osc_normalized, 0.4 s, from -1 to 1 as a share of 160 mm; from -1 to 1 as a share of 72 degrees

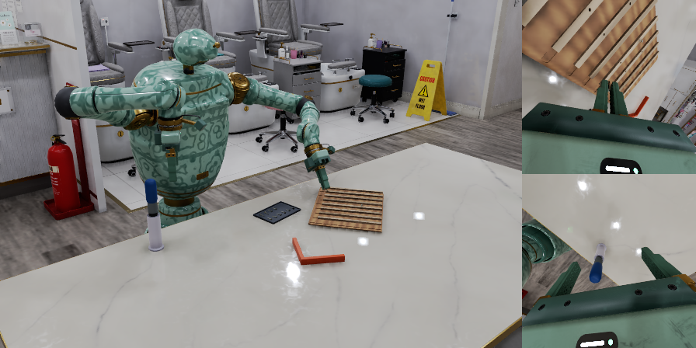R 465 -361 281, 0 0 -100, 76 -65 0, 110. L 566 234 69, 58 -21 -79, 72 -31 61, 6. Base. Camera 1573 -1183 816, -63 68 -38, 73 68 0

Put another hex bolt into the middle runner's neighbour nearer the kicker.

[0.000, 0.000, 0.000, 0.000, 0.000, 0.000, -1.00, 0.312, 0.449, -0.010, -0.424, 0.202, 0.404, 1.00, 0.000, 0.000, 0.000]
